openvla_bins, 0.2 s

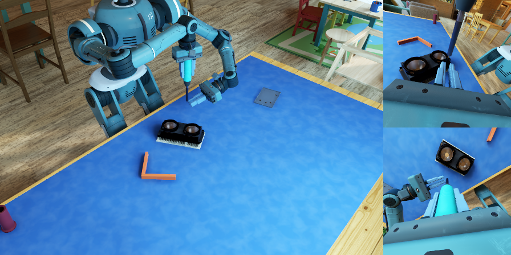R -18 -221 1454, -1 77 64, -90 27 -34, 34. L 2 -110 1566, -84 51 -17, -48 -57 66, 9. Base. Camera 1056, 2 -76 -65

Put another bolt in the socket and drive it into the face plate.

147 140 113 128 128 128 0 128 123 116 133 132 98 22 128 128 128
